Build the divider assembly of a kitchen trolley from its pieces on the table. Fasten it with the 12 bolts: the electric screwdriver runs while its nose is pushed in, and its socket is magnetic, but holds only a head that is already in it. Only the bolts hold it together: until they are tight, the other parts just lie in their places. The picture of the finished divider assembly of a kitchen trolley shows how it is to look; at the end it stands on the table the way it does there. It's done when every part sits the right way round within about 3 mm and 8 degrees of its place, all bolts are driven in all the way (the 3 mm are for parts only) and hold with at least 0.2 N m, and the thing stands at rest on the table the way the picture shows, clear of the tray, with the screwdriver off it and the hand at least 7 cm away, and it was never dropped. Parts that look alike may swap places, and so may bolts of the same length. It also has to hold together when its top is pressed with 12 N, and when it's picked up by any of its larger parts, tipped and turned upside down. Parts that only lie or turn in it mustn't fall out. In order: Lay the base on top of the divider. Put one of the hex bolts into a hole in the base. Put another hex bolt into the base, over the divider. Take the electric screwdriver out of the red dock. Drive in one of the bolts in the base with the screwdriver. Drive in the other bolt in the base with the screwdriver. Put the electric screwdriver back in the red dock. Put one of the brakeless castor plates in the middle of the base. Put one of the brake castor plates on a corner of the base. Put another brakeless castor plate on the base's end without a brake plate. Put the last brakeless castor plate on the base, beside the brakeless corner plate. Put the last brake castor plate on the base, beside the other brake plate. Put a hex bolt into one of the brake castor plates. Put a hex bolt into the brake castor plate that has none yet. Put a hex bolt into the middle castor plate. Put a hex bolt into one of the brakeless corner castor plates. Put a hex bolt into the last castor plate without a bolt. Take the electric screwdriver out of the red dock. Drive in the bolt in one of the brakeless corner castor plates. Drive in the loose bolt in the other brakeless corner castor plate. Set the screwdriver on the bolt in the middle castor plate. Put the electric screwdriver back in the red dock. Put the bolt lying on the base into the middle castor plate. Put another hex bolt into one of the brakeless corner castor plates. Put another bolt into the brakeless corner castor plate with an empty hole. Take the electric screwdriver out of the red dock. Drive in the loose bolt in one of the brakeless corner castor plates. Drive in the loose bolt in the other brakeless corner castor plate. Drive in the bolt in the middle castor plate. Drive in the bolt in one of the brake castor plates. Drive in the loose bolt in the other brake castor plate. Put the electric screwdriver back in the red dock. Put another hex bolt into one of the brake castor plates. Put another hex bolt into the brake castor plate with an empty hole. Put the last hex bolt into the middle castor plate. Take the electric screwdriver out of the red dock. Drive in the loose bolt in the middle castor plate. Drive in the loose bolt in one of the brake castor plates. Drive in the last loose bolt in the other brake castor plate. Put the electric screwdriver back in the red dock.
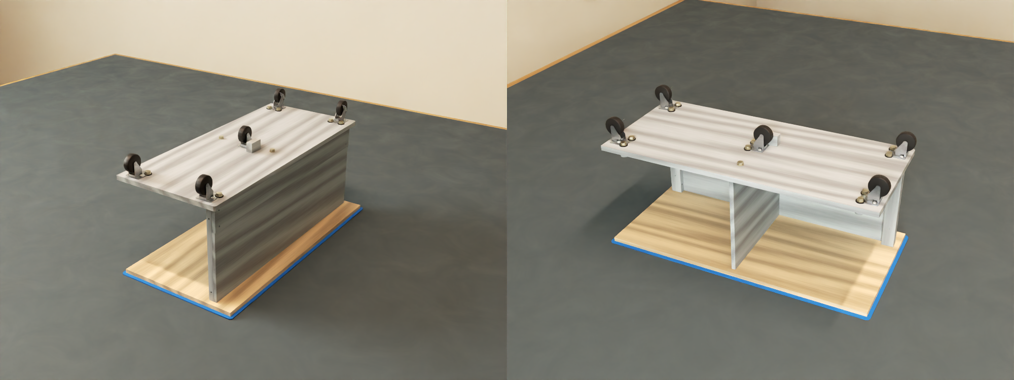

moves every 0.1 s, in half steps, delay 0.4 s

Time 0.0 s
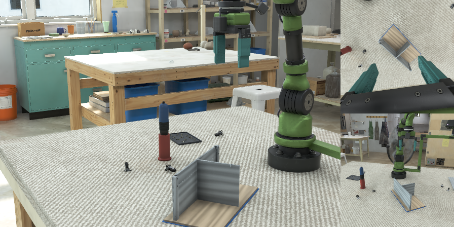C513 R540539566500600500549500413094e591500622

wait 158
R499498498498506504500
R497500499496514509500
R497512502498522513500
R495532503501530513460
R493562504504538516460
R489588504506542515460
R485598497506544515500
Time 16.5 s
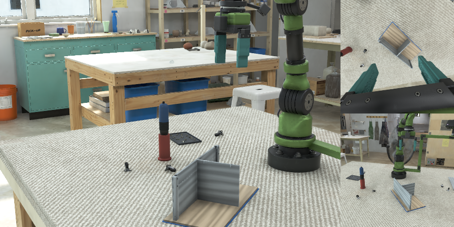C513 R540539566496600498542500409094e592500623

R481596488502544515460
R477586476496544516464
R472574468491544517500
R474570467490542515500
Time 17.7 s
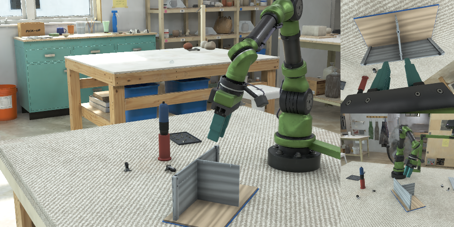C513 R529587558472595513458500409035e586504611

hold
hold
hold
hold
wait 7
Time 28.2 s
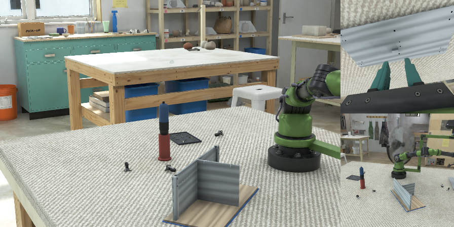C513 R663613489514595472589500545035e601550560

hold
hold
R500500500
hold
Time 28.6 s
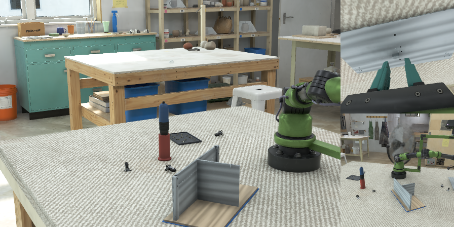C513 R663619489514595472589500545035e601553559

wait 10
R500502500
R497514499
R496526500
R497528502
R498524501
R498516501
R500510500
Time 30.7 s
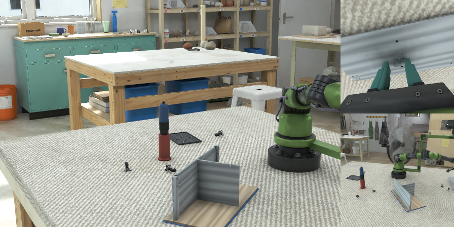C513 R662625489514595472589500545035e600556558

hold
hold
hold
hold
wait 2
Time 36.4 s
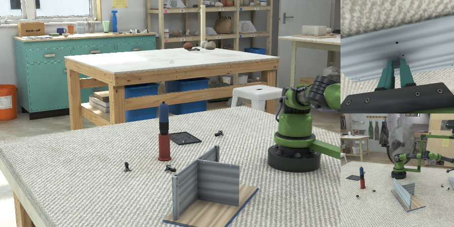C513 R662626489514595472589500545017e600556558

R473448509500516500500
R455436514500526500500
R439434519500532500500
R425440522500538500500
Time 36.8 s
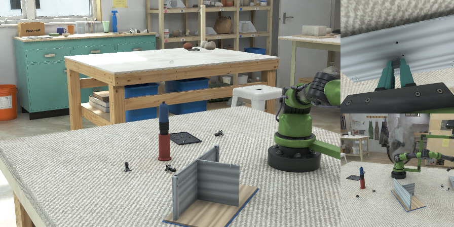C513 R662621489514595472590500544017e600554559

R415448525502544499500e448452534
R411456526502546499500
R408462525501546502500
R409466527501546502500
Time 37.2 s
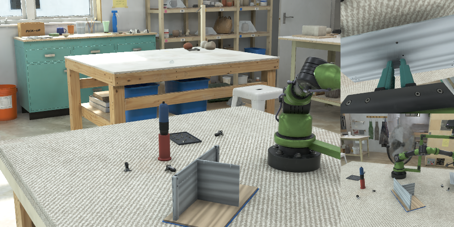C513 R653609492509595469596500528017e593544563

R408468529503548501500
R407470530502548499500
R406472533500548500500e464468546
R407474535500548500500
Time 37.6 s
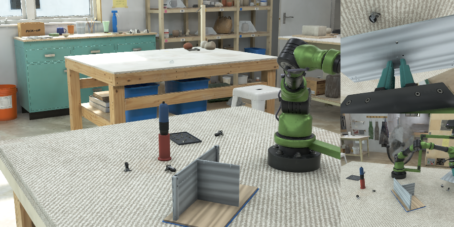C513 R634598498498595468600500494017e582533572

R406478537501548502500
R407480539501548502500
R407480539500550500500e478476547
R407480544502550499500
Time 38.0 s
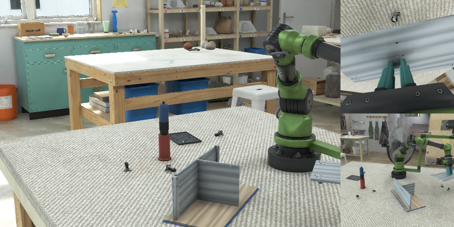C513 R613592505487595471591500458017e574524582

R411480546502548499500
R412484548500546500500
R414486551501546502500e489482545
R413488554501548502500
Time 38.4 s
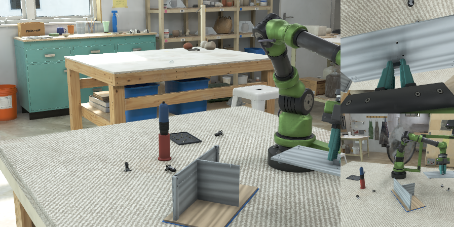C513 R592587514477595478569500428017e569518593

R414490556500548500500
R417492557500546500500
R418494558502544499500e496490537
R419498560502544499500
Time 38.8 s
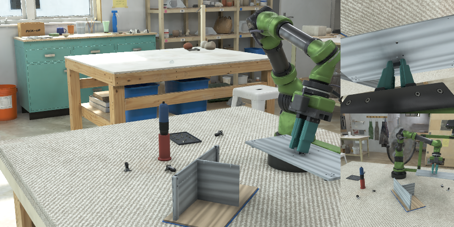C513 R573584525471595488539500408017e567513604

R422506561501544502500
R424512560501544502500e492498526
R431520556500540500500
R438528549500534500500
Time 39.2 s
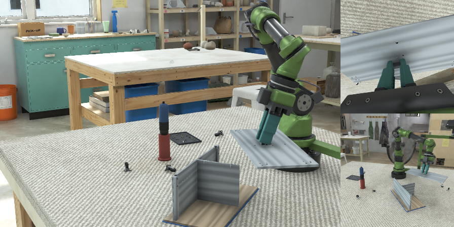C513 R554582537469595499504500400017e566510614

R452534537500526500500
R467538526500518500500
R479532516501512502500
R486524508500506500500
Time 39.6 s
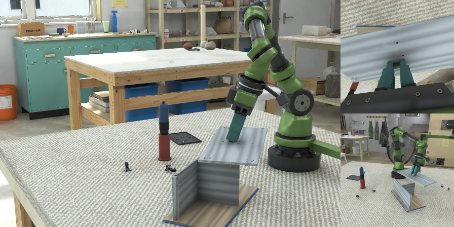C513 R538585551471595509471500404017e564510620

R494514501500502500500e487508501
R498504501
hold
hold
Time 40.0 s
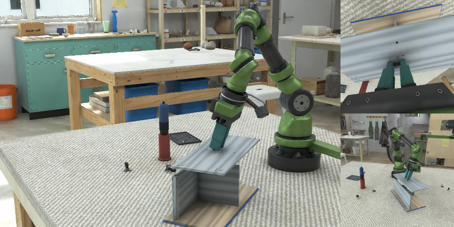C513 R530592557472595514456500410017e561511621

hold
hold
hold
hold
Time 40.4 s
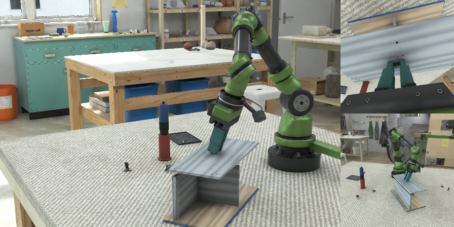C513 R529594557472595514455500411017e559512621

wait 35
R500502500
R500508500
R499512498
R499510498
R500506500
R500502500
R499502498
hold
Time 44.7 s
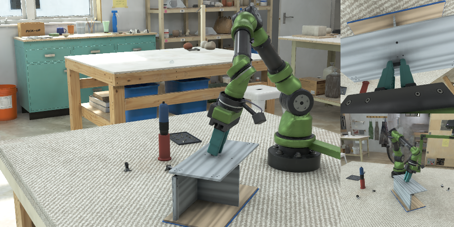C513 R529596557472595514455500411017e558513620

R502500499
R504498500
R504500502
R502500503
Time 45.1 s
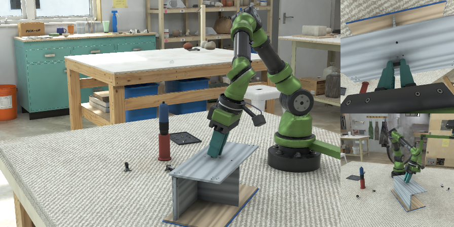C513 R529597557472595514455500411017e558513620

R499500503
hold
R497500502
R497500499
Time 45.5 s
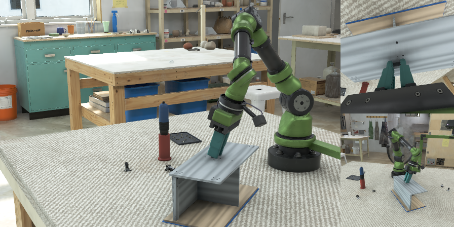C513 R529597557472595514455500411017e558513620

hold
R502500499
hold
hold
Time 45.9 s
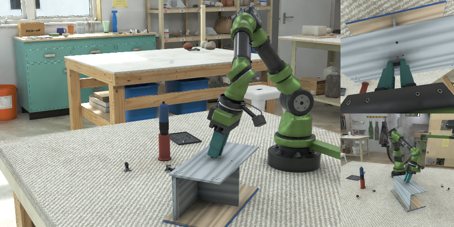C513 R529597557472595514455500411017e558513620

R501500502
hold
hold
hold
hold
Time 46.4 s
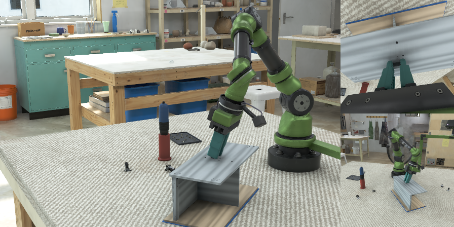C513 R529597557472595514455500411017e558513620

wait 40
R500502500499500498500
R498504501
R498504501
hold
R500502500
hold
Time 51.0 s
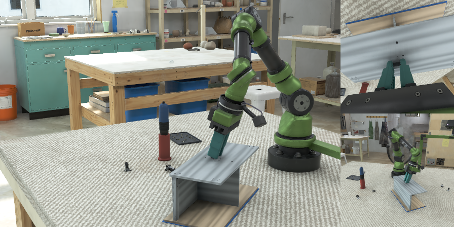C513 R529598557472595514455500410017e558513620

R500502500
hold
hold
hold
hold
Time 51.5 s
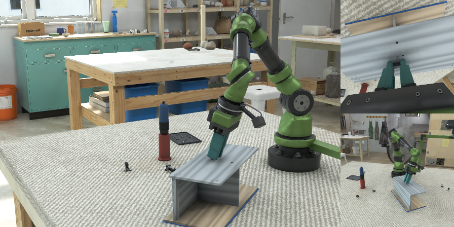C513 R529598557473595514455500411017e558514620

hold
R500502500500500500515
R500502500500500500509
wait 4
R500498500
R500496500
R500490500
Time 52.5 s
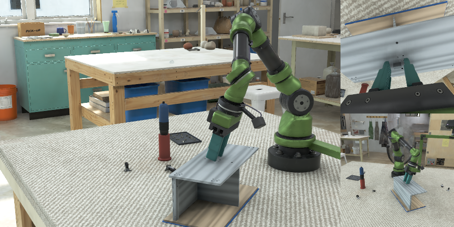C513 R529598557473595514455500411026e557514620

R500484500
R500480500
R500476500
R500480500
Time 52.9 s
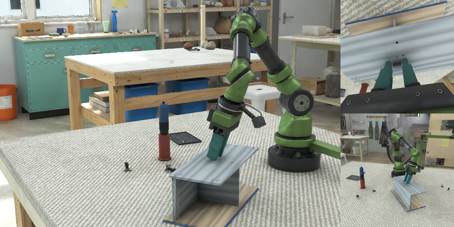C513 R529598557473595514455500410026e558514620

R500490500
hold
hold
hold
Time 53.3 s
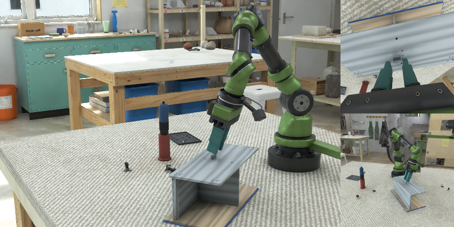C513 R529593557473595514455500410026e560512621

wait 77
R497496502501500502500
R490486510508500509500
R482476524516498521500
R473466545526496529500e530484492
R467464567536496530505
R463478588542492525500
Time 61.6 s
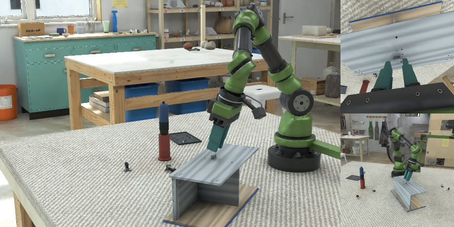C513 R529592557472595514455500410026e561511621

R464496601544492512500
R473514605541492499500
R480528606537494488497e496500516
R483536604533494481500
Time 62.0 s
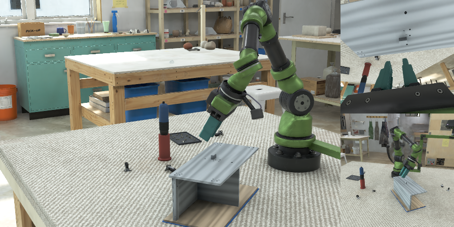C513 R523586567455584530457509410026e567508620

R486542600533494477500
R488542599532496472507
R489542601533496469500
R491538602533494469500e468516516
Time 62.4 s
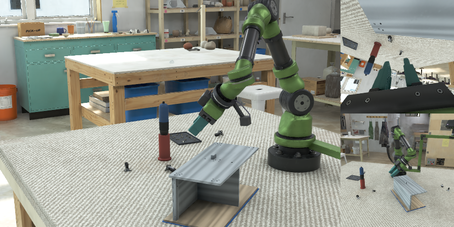C513 R517588590451571551463536414031e570506622

R494534602532492468500
R496528606536492466500
R496524606537490465500
R495518604538486462500
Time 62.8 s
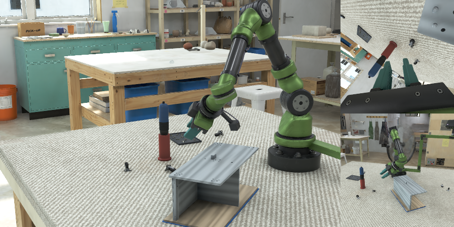C513 R514597613463565566476562425028e565508625

R495514604539482459500
R498514605540478454500e471520514
R500516601538476450500
R500518592534472446500
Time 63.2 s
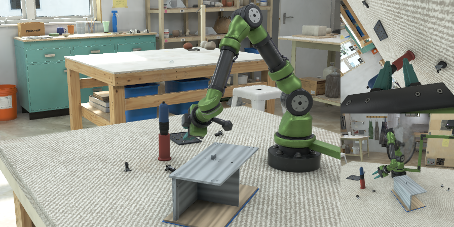C513 R513604636474554580500583444028e558512628

R501520582530470444500
R501522573529470442500
R498526565526470441500
R500528560521470440500e483516519
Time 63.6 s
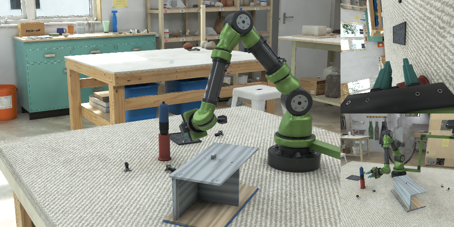C513 R513607659477537590538588473028e552516631

R501530555519472441500
R503530549517472442500
R501528543515476445500
R502526536511480455500
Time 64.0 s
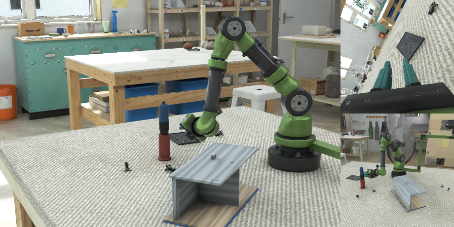C513 R513612676471529591576565504028e548520633

R501522527508484466500
R502518520507488473500
R501512513505492481500
R501506506501496490500
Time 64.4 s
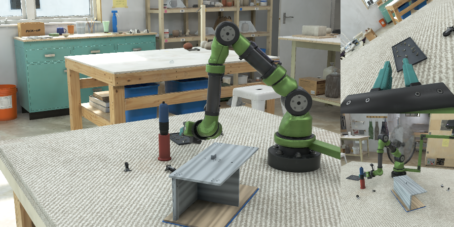C513 R513619688466532588593524527028e545523636

hold
hold
hold
hold
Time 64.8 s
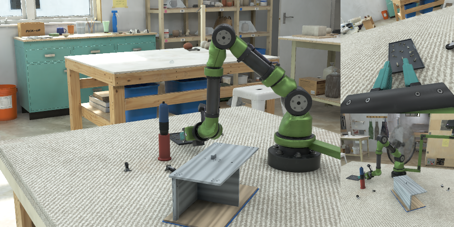C513 R514623693465535587593501537028e543525637

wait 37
R500500500500500500484
R498500504500488500500
R497502506500470500500e501500518
R496504509500472500500
R494506510
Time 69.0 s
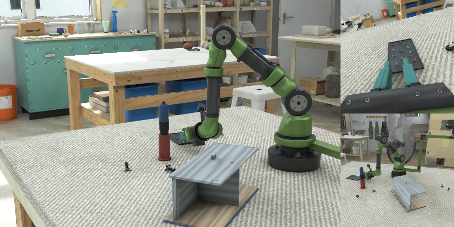C513 R514623693465536587593500537028e543525638

R494508510
R493508511
R493508511
R494510510
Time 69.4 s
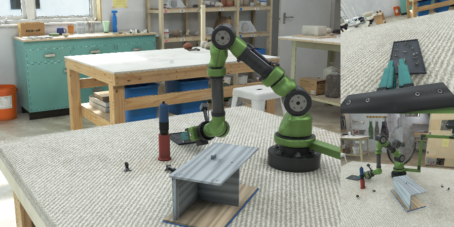C513 R513624694452536580586500552012e543525640

R495510507
R497508506
R498506504
hold
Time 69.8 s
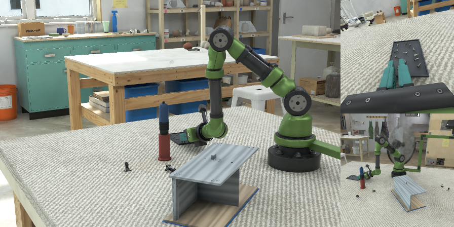C513 R511625697452536580586500552012e542527642

hold
hold
hold
R500502500500500500488
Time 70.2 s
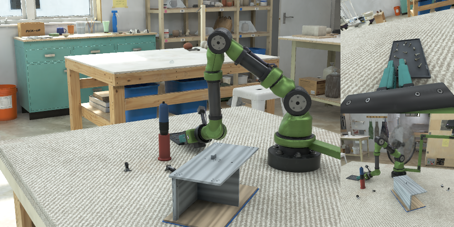C513 R511627698452535580586500552012e540529643

hold
hold
hold
hold
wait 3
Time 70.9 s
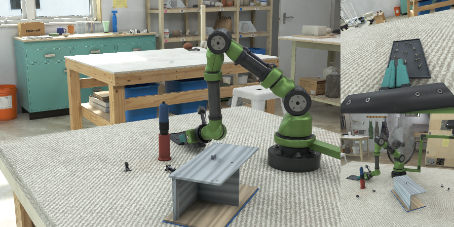C513 R511627698452535580586500552006e540529642

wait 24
R500500500
R500498500
R500494500
R502488499
R503482498501500497500
R504474491503506494500
R507466480506512490500
R513454467508516482500
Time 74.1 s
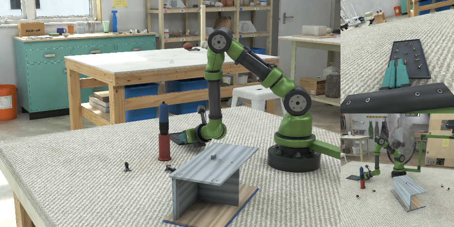C513 R511626698452536580586500552006e541529642

R517442458508518477500
R519436448504518475500
R519436436501516474500
R516438424497514474500
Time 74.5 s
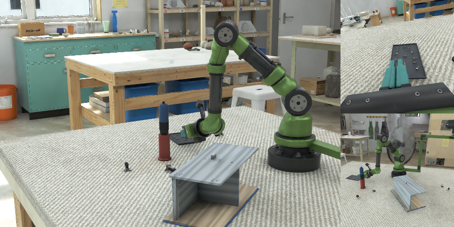C513 R512619695459536584588493546006e545523639

R515442413491510475500
R513450405483504478500
R508456401477498481500
R504462399474494483500
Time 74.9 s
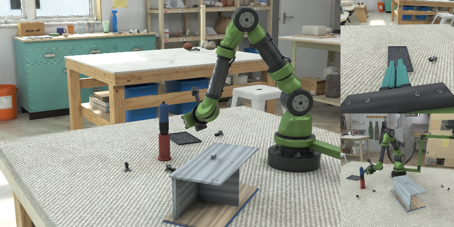C513 R516606682477541588590475535006e558512630

R502468395470490485500
R500474392468488488500
R501478389465486490500
R500480387463484491500
